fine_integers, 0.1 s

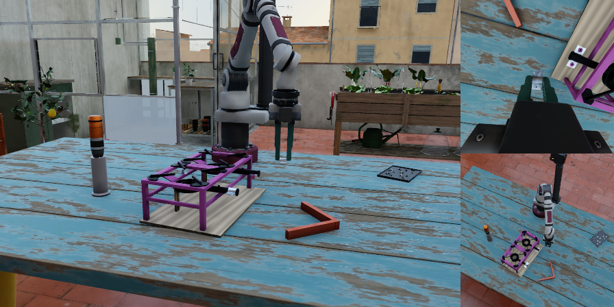R 341 219 112, -3 0 -100, 16 -99 0, 18. Camera 1343 339 364, -94 -25 -24, -26 97 1
34125,21868,11244,31305,2462,-501,1802

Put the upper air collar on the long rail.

36829,18502,12244,31412,-2,-229,1422
